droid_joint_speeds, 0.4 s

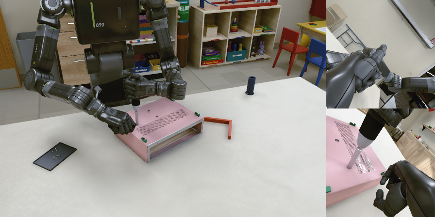R joints 26 21 -36 89 62 -56 -35, 469 -34 112, 7 25 -97, 47 85 25, 4, tips 17 33 106, 18 60 107, 7 44 74, -10 40 66, -21 39 59. L joints 19 9 -16 85 111 -84 6, 351 -9 291, -73 -68 7, -68 72 -13, 0, tips 66 -95 80, 21 -42 77, 5 -34 70, -11 -32 69, -29 -46 77. Torso joints 394. Base. Camera 1390 -193 792, -81 27 -52, 32 95 0

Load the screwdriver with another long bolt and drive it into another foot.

[0.07, 0.14, -0.02, -0.09, 0.37, -0.18, -0.49, 0.96, 0.000, 0.000, 0.000, 0.000, 0.000, 0.000, 0.000, 0.000, 0.000, 0.000, 0.000, 0.000, 0.000, 0.000, 0.000, 0.04, 0.10, -0.10, 0.13, 0.10, 0.13, 0.10, 1.00, 0.000, 0.000, 0.000, 0.000, 0.000, 0.000, 0.000, 0.000, 0.000, 0.000, 0.000, 0.000, 0.000, 0.000, 0.000, 0.002, 0.000, 0.000, 0.000]
